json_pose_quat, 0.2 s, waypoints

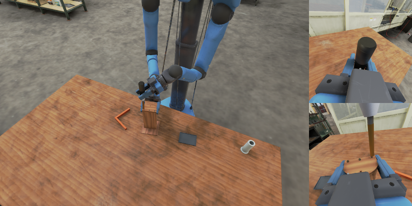R 549 -3 953, 91 27 -30, 28 -96 -1, 86. L 575 -42 1106, 68 -62 -40, -67 -74 1, 35. Base. Camera 1073 289 1724, -59 -29 -76, -43 90 -1
{"right": {"position": [0.549, -0.003, 0.953], "rotation": [0.086, -0.800, -0.111, -0.584], "gripper": 0.086}, "left": {"position": [0.575, -0.042, 1.106], "rotation": [0.201, 0.783, -0.297, 0.509], "gripper": 0.035}, "base": [0.000, 0.000, 0.000]}

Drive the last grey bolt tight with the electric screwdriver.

{"right": {"position": [0.548, -0.003, 0.954], "rotation": [0.090, -0.800, -0.116, -0.582], "gripper": 0.076}, "left": {"position": [0.576, -0.044, 1.101], "rotation": [0.198, 0.784, -0.298, 0.507], "gripper": 0.000}, "base": [0.000, -0.001, 0.000]}
